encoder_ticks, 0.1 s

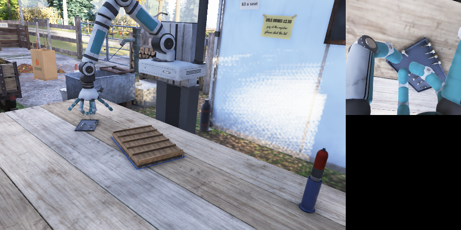R joints 14 44 114 -1 23 -63, 510 -117 801, 0 0 -100, 66 75 0, 19, tips 0 -18 132, 112 -36 129, 10 14 133, -10 14 132, -113 -37 129. Torso joints 716. Base. Camera 1206 1059 1293, -72 -60 -34, -65 75 5
2213,2544,3342,2041,2305,1335,19,0,-18,132,112,-36,129,10,14,133,-10,14,132,-113,-37,129,716,0,0,2048

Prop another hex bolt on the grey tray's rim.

2188,2534,3331,2041,2328,1207,19,0,-18,132,112,-36,129,10,14,132,-10,14,132,-113,-37,129,715,0,0,2048
